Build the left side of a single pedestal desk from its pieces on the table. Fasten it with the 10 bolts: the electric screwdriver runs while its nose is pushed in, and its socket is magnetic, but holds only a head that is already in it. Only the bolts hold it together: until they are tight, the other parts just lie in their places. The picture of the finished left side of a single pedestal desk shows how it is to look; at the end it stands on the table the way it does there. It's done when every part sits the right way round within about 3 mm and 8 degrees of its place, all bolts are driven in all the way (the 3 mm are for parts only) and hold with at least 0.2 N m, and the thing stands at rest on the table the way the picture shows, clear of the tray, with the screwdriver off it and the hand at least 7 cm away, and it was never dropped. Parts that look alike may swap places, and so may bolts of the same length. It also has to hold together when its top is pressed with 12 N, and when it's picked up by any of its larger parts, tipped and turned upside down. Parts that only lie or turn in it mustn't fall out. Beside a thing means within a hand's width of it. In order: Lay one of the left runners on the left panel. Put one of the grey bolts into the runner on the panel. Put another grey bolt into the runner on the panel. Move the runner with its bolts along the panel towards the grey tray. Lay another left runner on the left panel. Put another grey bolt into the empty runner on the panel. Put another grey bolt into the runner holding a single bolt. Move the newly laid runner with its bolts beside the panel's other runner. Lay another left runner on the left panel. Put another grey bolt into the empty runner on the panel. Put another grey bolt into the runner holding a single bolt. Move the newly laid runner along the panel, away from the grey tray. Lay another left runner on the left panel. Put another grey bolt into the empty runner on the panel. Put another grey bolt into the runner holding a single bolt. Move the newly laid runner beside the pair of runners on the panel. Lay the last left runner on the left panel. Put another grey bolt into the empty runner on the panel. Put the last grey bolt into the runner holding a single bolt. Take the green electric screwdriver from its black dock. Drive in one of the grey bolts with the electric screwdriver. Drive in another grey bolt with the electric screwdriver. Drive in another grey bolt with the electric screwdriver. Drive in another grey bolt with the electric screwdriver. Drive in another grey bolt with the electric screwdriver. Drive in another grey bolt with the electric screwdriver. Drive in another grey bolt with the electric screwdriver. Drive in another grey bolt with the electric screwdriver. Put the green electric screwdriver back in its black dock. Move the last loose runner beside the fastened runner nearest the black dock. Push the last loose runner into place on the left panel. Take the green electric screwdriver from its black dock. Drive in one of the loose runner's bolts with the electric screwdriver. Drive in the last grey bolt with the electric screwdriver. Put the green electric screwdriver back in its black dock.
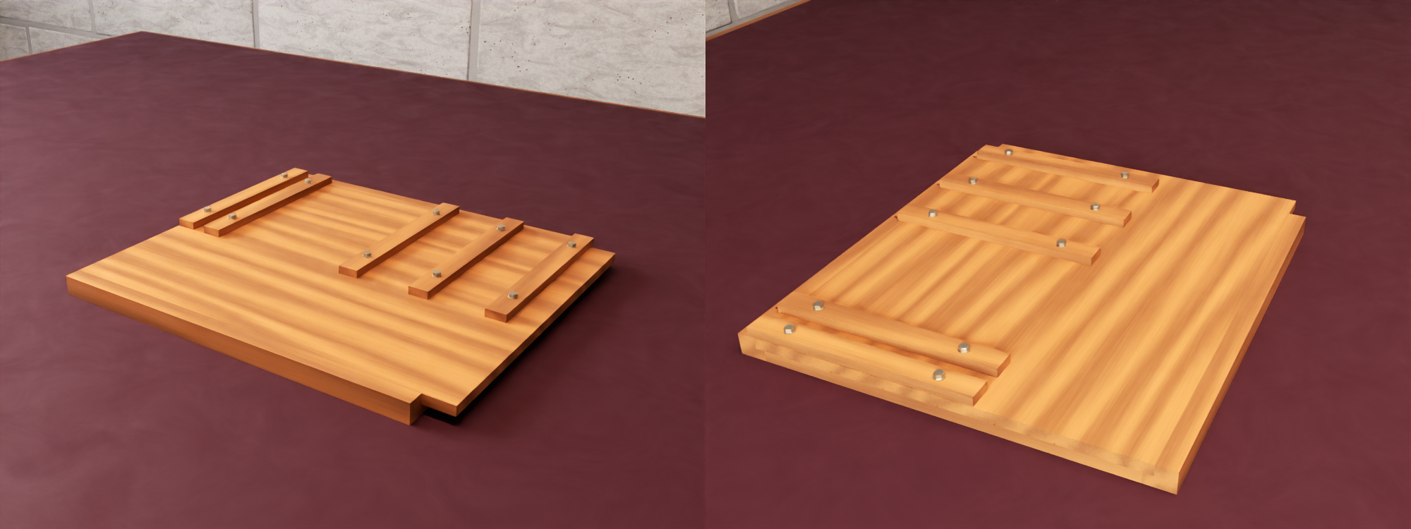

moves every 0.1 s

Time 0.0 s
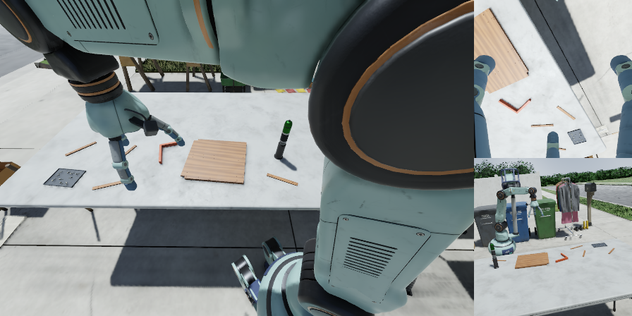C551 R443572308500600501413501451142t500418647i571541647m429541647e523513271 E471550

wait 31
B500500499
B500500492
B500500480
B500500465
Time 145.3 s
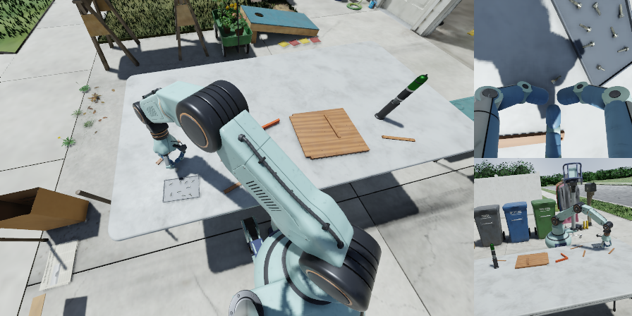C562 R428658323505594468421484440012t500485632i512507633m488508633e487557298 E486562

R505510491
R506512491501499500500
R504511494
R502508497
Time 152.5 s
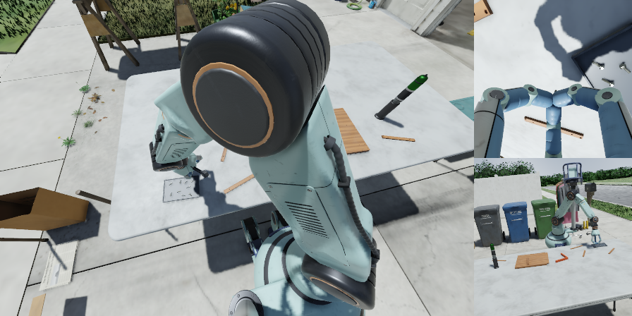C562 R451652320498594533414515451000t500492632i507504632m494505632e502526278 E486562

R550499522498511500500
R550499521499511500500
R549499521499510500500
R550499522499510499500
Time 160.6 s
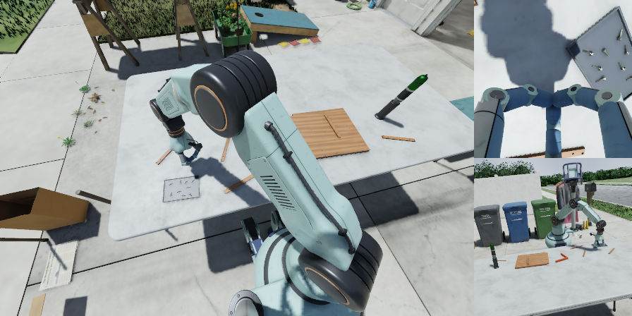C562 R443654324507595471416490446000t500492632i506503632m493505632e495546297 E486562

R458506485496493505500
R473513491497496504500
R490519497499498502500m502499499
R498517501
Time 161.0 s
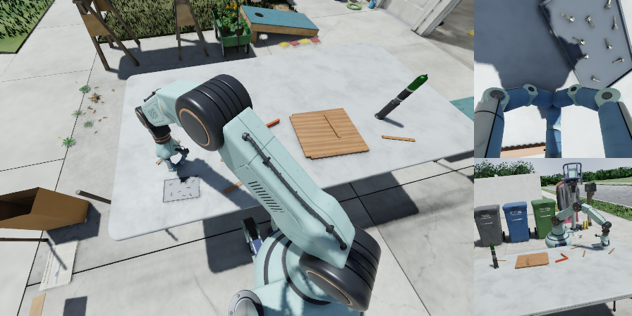C562 R430660319506595468421484440000t500492632i506503632m493505632e487555297 E486562

R500511502
R500507502
R500504502
R500502502
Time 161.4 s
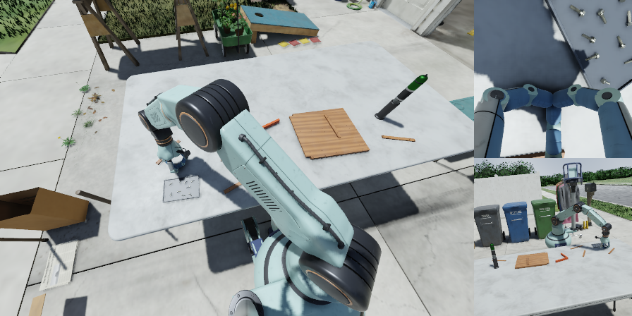C562 R430663320505595468421484440000t500492632i506503632m493505633e487557297 E486562

hold
R500501500
Rm503499498
hold
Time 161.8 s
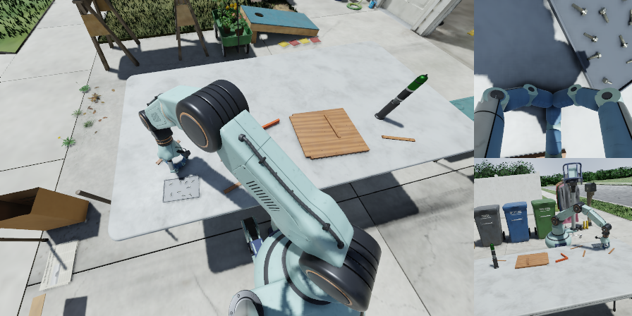C562 R430663320505595468421484441000t500492632i506504632m493505633e487557298 E486562

hold
hold
hold
Rt500501500
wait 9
Rm504498497
hold
hold
hold
hold
Ri495498496
hold
hold
hold
hold
hold
hold
hold
Ri496498496
hold
hold
hold
hold
hold
Rm505498496
hold
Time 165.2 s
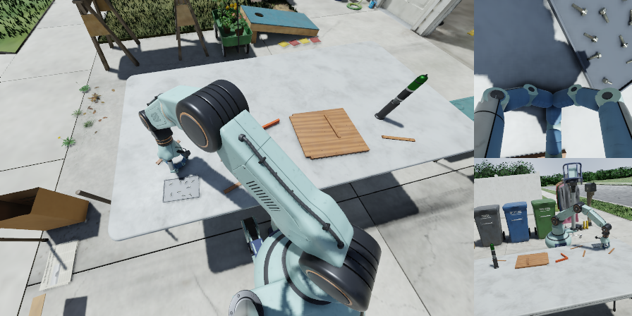C562 R430663320505595468421484441000t500492631i506504632m493505633e487557298 E486562

hold
hold
Rt500502499i493496494m507496494
Rt500508495i487492488m514492488
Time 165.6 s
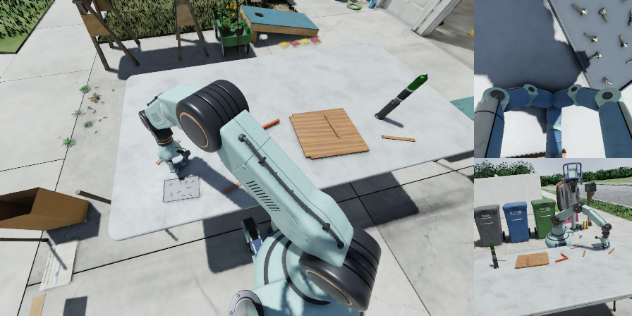C562 R430663320505595468421484441000t500492631i506504632m493505633e487557298 E486562

Rt500514490i480489479m520488479
Rt500515489i479488477m522487476
Rt500511492i483490484m518490483
Rt500504497i494496495m507496495
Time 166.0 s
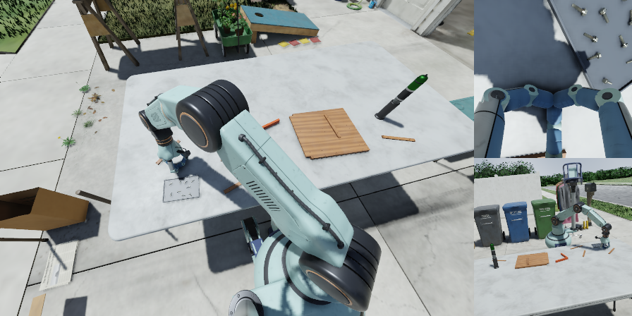C562 R430663320505595468421484441000t500493631i506504632m493506633e487557298 E486562

Rt500498500i501500500m499500500
Ri502501500m498501500
Rt500498500
Rm498501500
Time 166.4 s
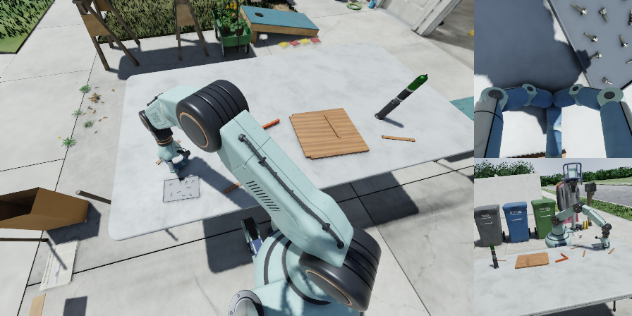C562 R430664320505595468421484441003t500491631i508505632m492506633e487557298 E486562

Rt500497501i503502501m497501500
hold
Ri502501500
hold
R500499500t500498500i502501500m497501500
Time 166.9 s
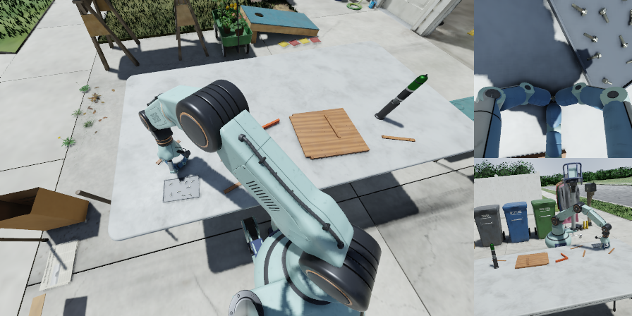C562 R430663320505595468421484441008t500488632i510506632m490507632e487557298 E486562

R498494502
R496489504
R494487506
R494487507
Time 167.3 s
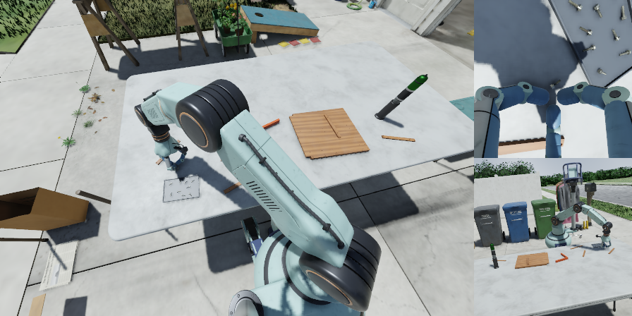C562 R428659322505595468421484441012t500486632i512507632m487508632e487557297 E486562

R496492505m500499500
hold
hold
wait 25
R501501499
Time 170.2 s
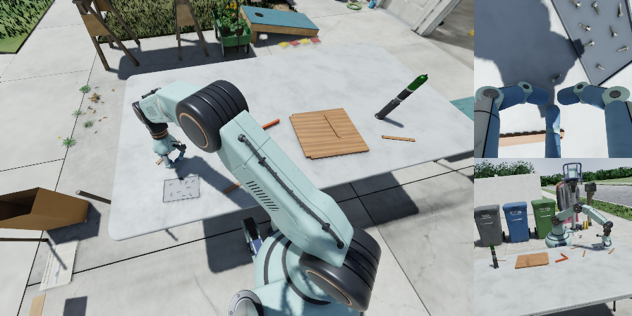C562 R428657323505595468421484441012t500486632i512507632m487507632e486557298 E486562

R503504497
R504507494500499500500
R505511491
R505512492500499500500
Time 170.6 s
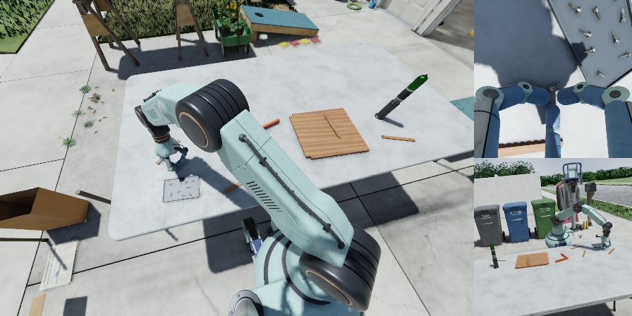C562 R429660321505595468422484440012t500486632i512507632m487507632e487556297 E486562

R503510495
R502508498
hold
R500501500
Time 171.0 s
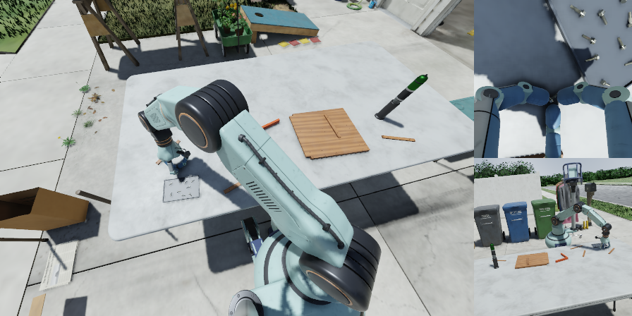C562 R430663319505595468422484439012t500486632i512507632m488507632e486557297 E486562

Rt500499501
hold
Rm500500501
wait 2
Rt500503501i497498500m502498501
Rt500504500i496498500m504498500
Rt500505500i496498500m504497500
Rt500505500i496497500m504497500
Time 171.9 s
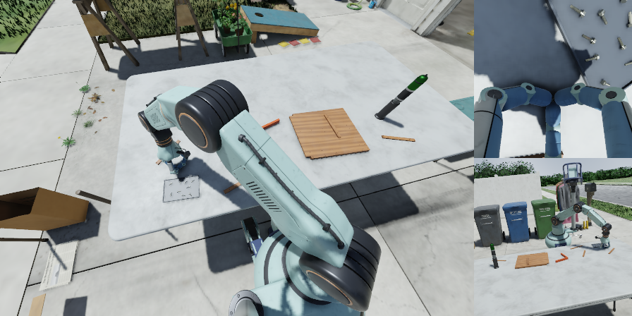C562 R430664319505595468422484439005t500490632i509505633m491505632e486557297 E486562

R500501500t500502500i496497500m504497500
Rt500499500i496497500m499500500
R500502500t500502499i498499499m502499498
Rt500504497i497499497m505497496
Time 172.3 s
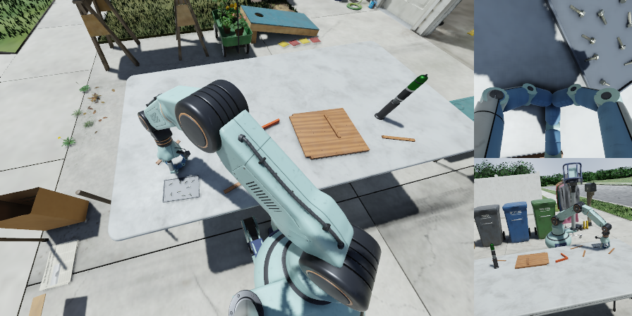C562 R430663320505595468422484439001t500491633i506503632m492505633e486557297 E486562

Ri497498497
hold
hold
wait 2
Ri497499499
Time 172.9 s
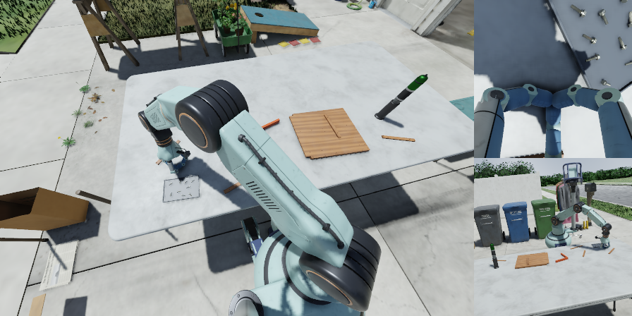C562 R430664320505595468422484439000t500492632i506503631m492505633e486557297 E486562

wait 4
Ri498499499
hold
hold
hold
R500501499
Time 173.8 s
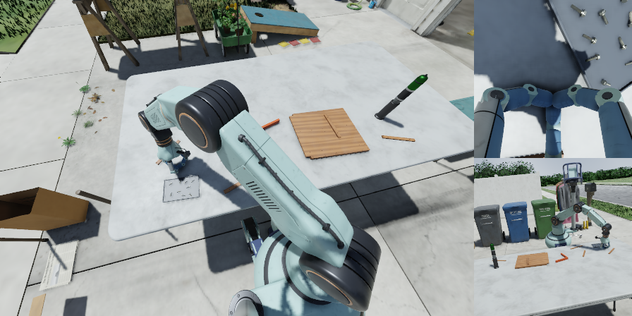C562 R430664320505595468422484439000t500492632i506504631m492505633e486557297 E486562

R500500499m505496496
R500498499
R500496499501500500500
R500493498506500501500
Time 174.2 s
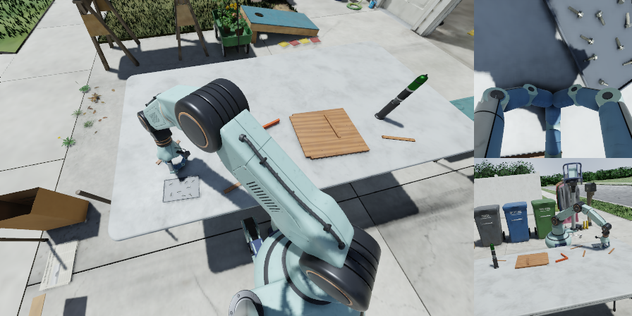C562 R430663319505595470422485439000t500492632i507504632m493505633e487556297 E486562

R501492495512500502500
R502494492519500503500
R503497490524501503500
R503497489526501503500
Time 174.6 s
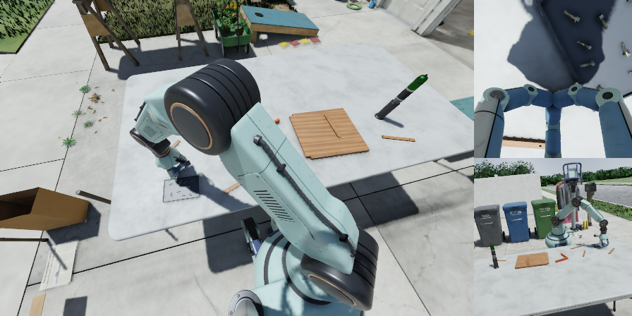C562 R431660317501600500422500437000t500492632i507504632m493504632e490543288 E486562

R502497488526501504500i497498499
R501498488524500504500
R501499488520500503500
R501501490512500502500
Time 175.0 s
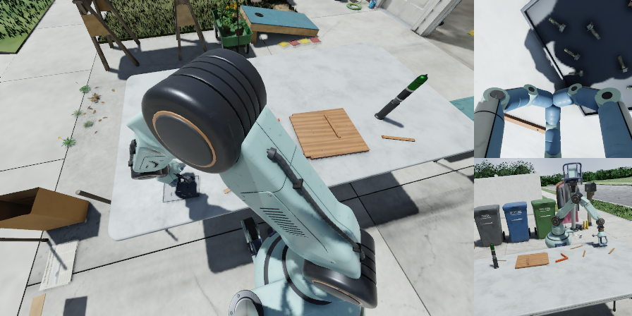C562 R431660312495595531422515440000t500492632i507504633m493504632e490535278 E486562

R501503492503500501500i496498497
R501503495498501499500m504498497
R501501496495500499500
R501499495494500499500t500503499
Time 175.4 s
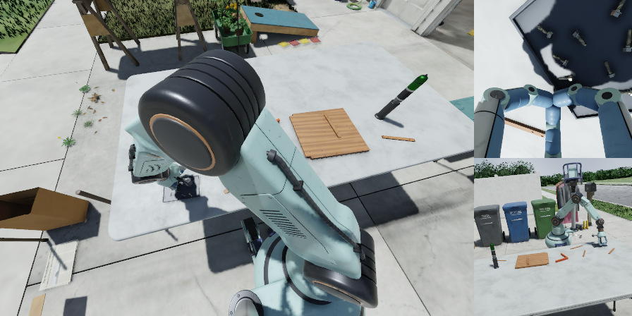C562 R432660309495596527422513439000t500492632i507504633m493504632e490535277 E486562

R501498496496500499500
R500498499499500500500
R499497502502500501500
R499496506507500501500
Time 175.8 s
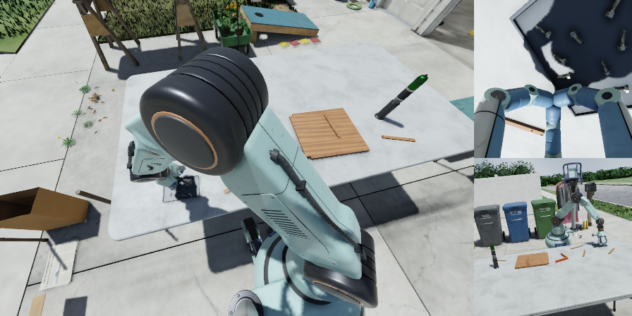C562 R432659309495596528422514439000t500493632i507504633m493504632e490534277 E486562

R499495507509500501500
R499496504506500501500
hold
hold
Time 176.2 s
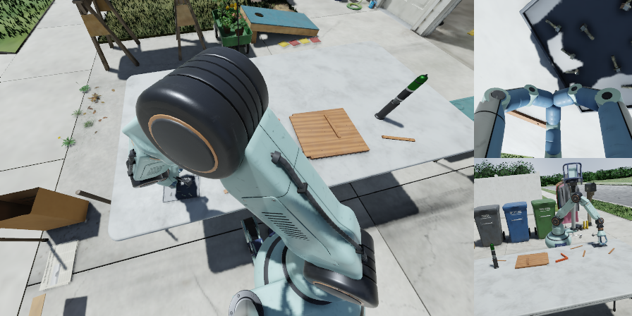C562 R431658311494594535422517440000t500493632i507504633m493504632e490533276 E486562

hold
Ri496498496
hold
hold
Rm503498498
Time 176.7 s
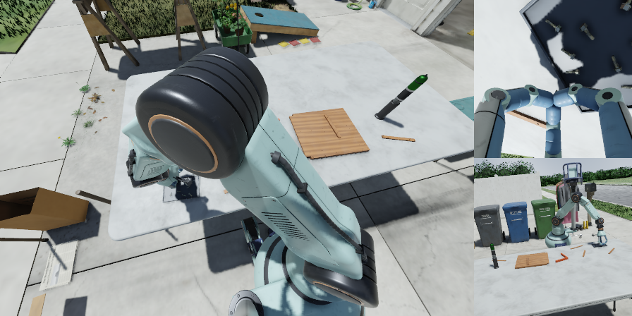C562 R431658311494594535422517440000t500493632i507504633m493504632e490533276 E486562

hold
Ri495497496
R500498500
R501495501
R503492502500501500500m503499498
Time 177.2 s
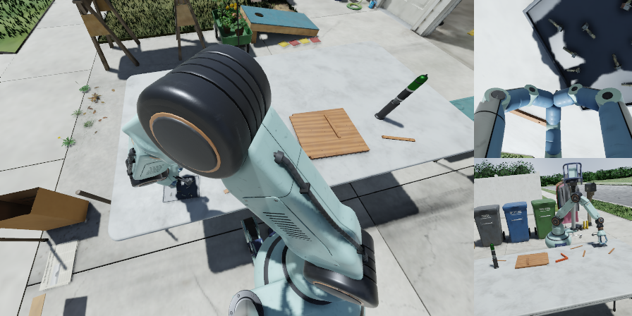C562 R432656311494594535422517440000t500493632i507504633m493504632e491533276 E486562

R507492503500502500500t500502499
R511491505500502500500
R515491507499503500500
R521493509499504500500
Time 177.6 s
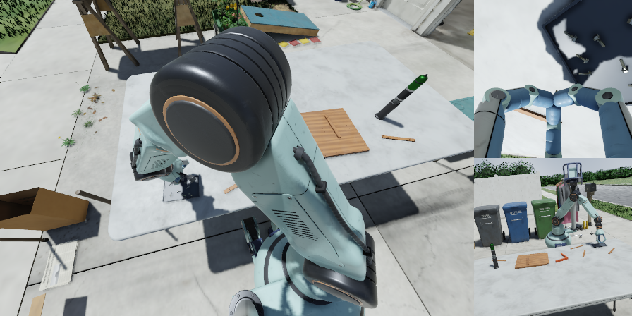C562 R437652314495594534419516444000t500493632i507504633m494505632e495530276 E486562

R525495511499505500500
R528497512499506500500i495497495
R530499513499506500500
R530500513499506500500
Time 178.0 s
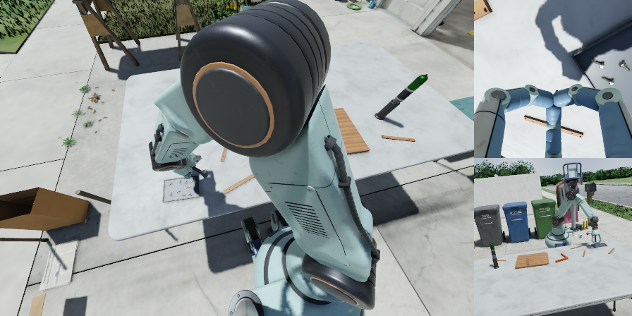C562 R450651319498594533414515451000t500493632i507504633m494505632e502526278 E486562

R530500513499507500500
R530499514499507499500
R530499514499506499500
R531499513499506500500
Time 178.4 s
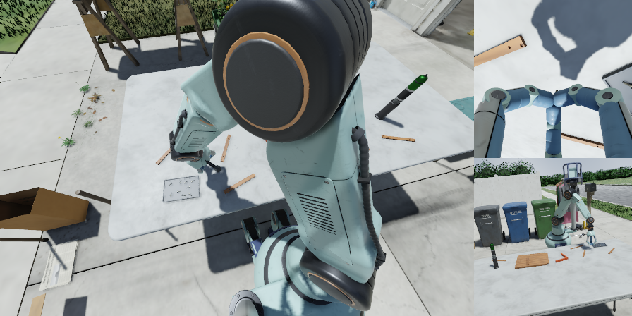C562 R463651325501595532410514459000t500493632i507504633m494505632e509523280 E486562

R530499513499506500500
R530499513499506500500
R530499514499507500500i494497495
R531500514500507499500m503499499
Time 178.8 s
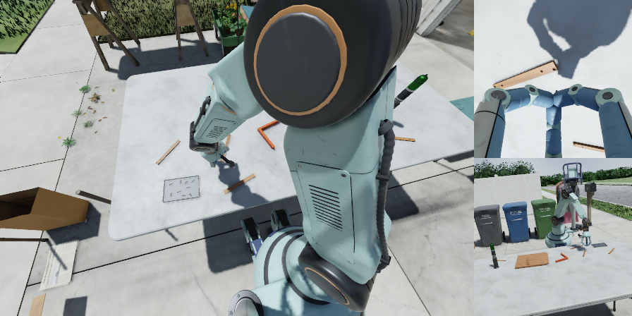C562 R477651331503595530406513468000t500493632i507504633m494505632e515521282 E486562

R531500514500506499500
R530499513499506500500
R530499513499506500500
R530499513500506499500
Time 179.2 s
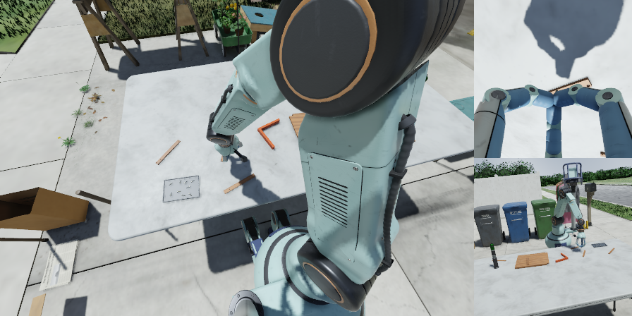C562 R490651337506596528404513476000t500493632i507504633m494505632e521520284 E486562

R530499513500506499500t500501499
R530500513500507500500
R530500513500507500500
R530499513500506499500
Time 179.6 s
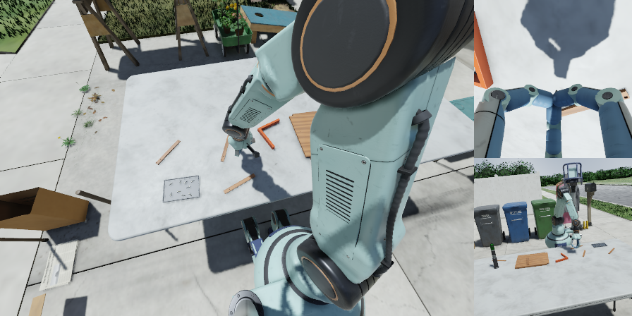C562 R504651343509596527402513486000t500493632i507504633m494505632e526519285 E486562

R530499513499506499500
R529499513500506500500
R529499514500506500500
R530499513500506499500
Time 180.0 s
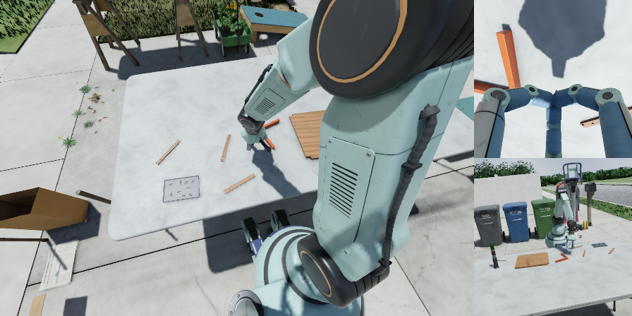C562 R517650349511596526401513495000t500493632i507504633m494505632e531519287 E486562

R530500513500506499500
R530500514500507499500
R530500514500507499500i494497494
R530499513500506499500
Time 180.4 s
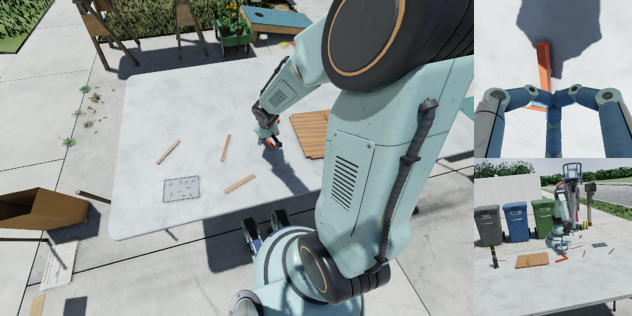C562 R531650354515596524401514505000t500493632i507504633m494505632e535520290 E486562

R530499513500506499500
R530499513500506499500
R530499514501506499500
R531499514501507499500
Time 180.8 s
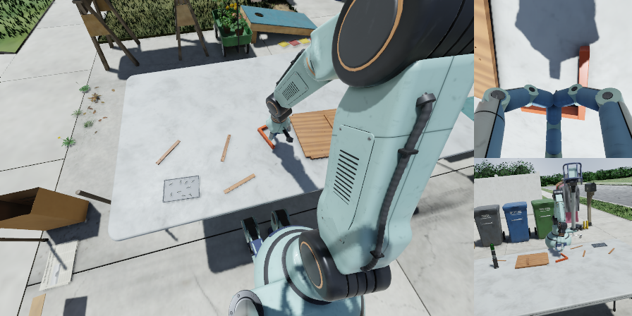C562 R544650360518596523402515514000t500493632i507504633m494505632e539521293 E486562

R530499514500507499500
R530499513500506499500
R531499513501506499500m502499499
R531499513501506499500
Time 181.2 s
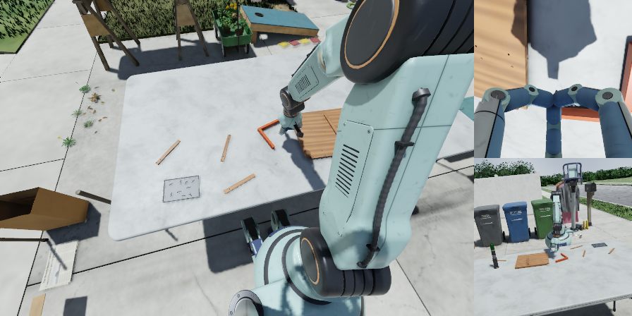C562 R558650366521596521404516523000t500493632i507504633m494505632e543523297 E486562

R530499513500506499500
R530499514500507499500
R530500514501507499500
R530500513501506499500
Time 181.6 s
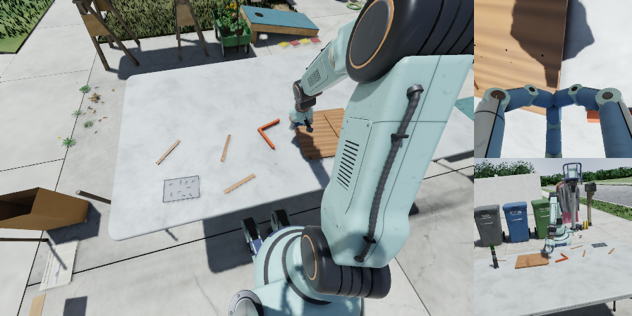C562 R571649372524595519407516533000t500493632i507504633m494505632e548526301 E486562

R530499513501506499500
R530499513501506499500
R530499513501506499500
R530499513501506499500
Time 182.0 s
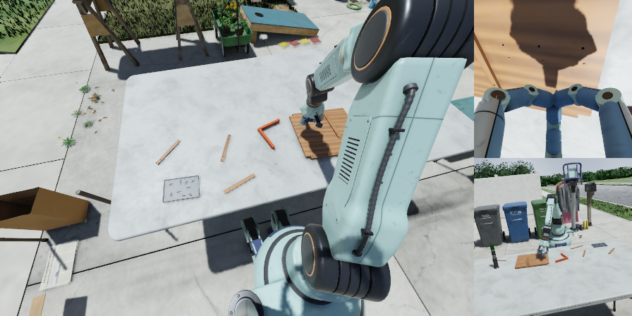C562 R585649378526595518411517542000t500493632i507504633m494505632e553530304 E486562

R530499513501506499500
R530500513501506499500
R530500513501506499500
R530499513501506499500
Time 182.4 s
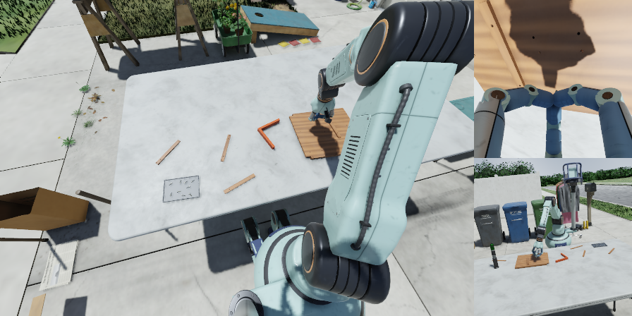C562 R598649384529594516415517550000t500493632i507504633m494505632e559534308 E486562

R530499513501506499500
R529500513501506499500
R527502512501506498500
R523504511501505498500
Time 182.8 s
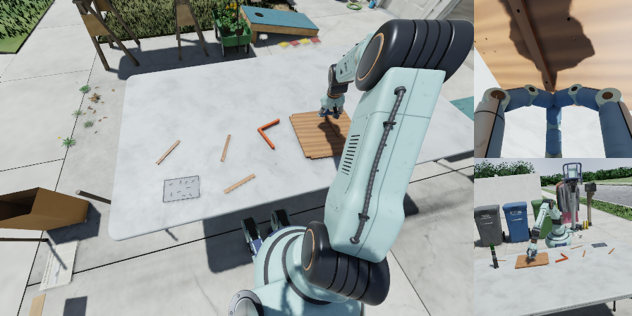C562 R611649389532594514420518557000t500492632i507504633m494505632e565540313 E486562

R519505509501504499500
R514506506
R509506504501501499500
R504505502501501499500
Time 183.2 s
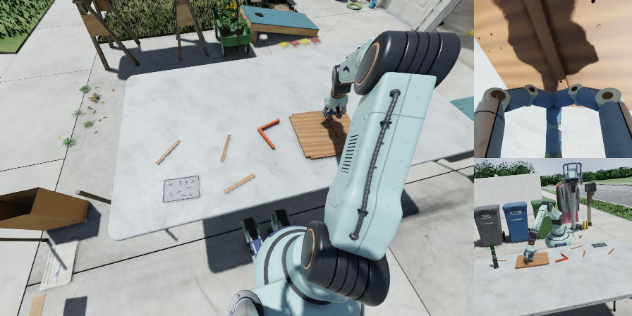C562 R616652391533593514422518560000t500492632i507504633m494505632e568545315 E486562

R501505501
R500503500
R500501500
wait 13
R500501500
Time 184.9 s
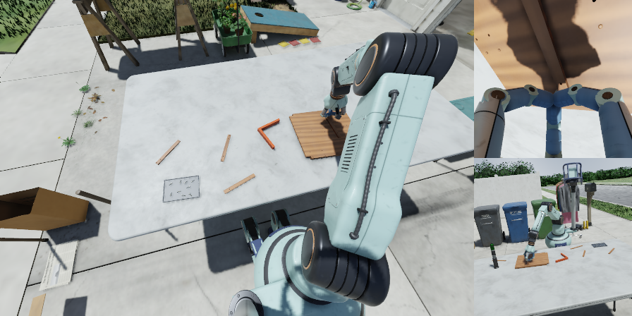C562 R616653392533593515423518561000t500492632i507504633m494505632e568546316 E486562

R499505498
R498507497
R499505499
R500503500
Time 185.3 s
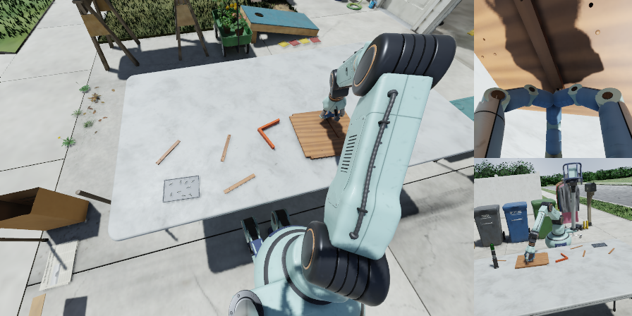C562 R616655391533593515423518561000t500492632i507504633m494505632e568546316 E486562

hold
hold
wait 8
R500501500
R500502500
